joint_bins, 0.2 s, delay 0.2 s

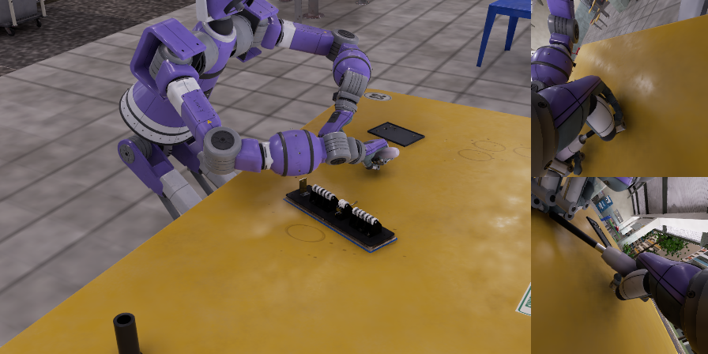R joints 92 28 -68 78 -77 32 109, 624 43 8, 41 37 -83, 2 91 41, 0, tips 35 64 102, 21 40 65, 6 39 65, -10 38 58. L joints 99 49 -79 112 93 -53 -62, 463 58 -2, 29 -10 -95, 34 94 0, 0, tips 19 -41 106, 19 -53 107, 7 -45 63, -10 -43 56. Torso joints 294. Base. Camera 1275 -1522 905, -49 73 -48, 84 54 -3

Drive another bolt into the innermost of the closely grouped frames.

128 129 126 131 125 126 132 0 128 128 128 128 128 128 127 128 128 128 128 128 128 128 128 128 128 128 128 0 128 128 128 128 129 129 128 128 128 128 128 128 128 128 128 128
